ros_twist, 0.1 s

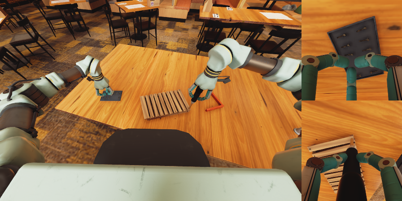R 445 -241 171, 1 2 -100, -86 50 0, 23, tips 0 -18 146, 15 9 146, -19 11 146. L 551 321 43, 0 0 -100, 97 22 0, 12, tips 0 14 132, 12 -7 132, -12 -7 133. Base. Camera 99 2 598, 59 1 -81, 2 -100 0

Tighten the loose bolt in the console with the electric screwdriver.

right_twist: {linear: {x: 0.000, y: -0.005, z: -0.030}, angular: {x: 0.00, y: 0.00, z: 0.00}}
right_gripper: {position: 0.008}
right_thumb: {thumb_x: 0.000, thumb_y: 0.000, thumb_z: 0.000}
right_index: {index_x: 0.000, index_y: 0.000, index_z: 0.000}
right_middle: {middle_x: 0.000, middle_y: 0.000, middle_z: 0.000}
left_twist: {linear: {x: 0.000, y: 0.000, z: 0.000}, angular: {x: 0.00, y: 0.00, z: 0.00}}
left_gripper: {position: 0.012}
left_thumb: {thumb_x: 0.000, thumb_y: 0.000, thumb_z: 0.000}
left_index: {index_x: 0.000, index_y: 0.000, index_z: 0.000}
left_middle: {middle_x: 0.000, middle_y: 0.000, middle_z: 0.000}
cmd_vel: {linear: {x: 0.000, y: 0.000}, angular: {z: 0.00}}
